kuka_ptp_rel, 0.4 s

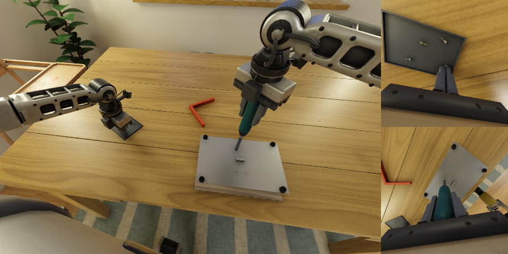R joints 87 19 -83 92 -93 96 107, 440 -31 225, 0 0 -100, -56 -83 0, 31. L joints 41 64 -61 89 -110 73 4, 414 398 15, 0 0 -100, -31 -95 0, 2. Torso joints 423. Base. Head 18 50. Camera 113 24 532, 61 20 -77, 31 -95 0

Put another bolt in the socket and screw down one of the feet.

R: PTP_REL {A1 -0.22, A2 -0.01, A3 -0.17, A4 -0.06, A5 -0.20, A6 -0.22, A7 -0.06}
R: GRIP(20.9)
L: PTP_REL {A1 -0.05, A2 -0.09, A3 -0.03, A4 -0.16, A5 -0.03, A6 -0.09, A7 -0.06}
L: GRIP(0.0)
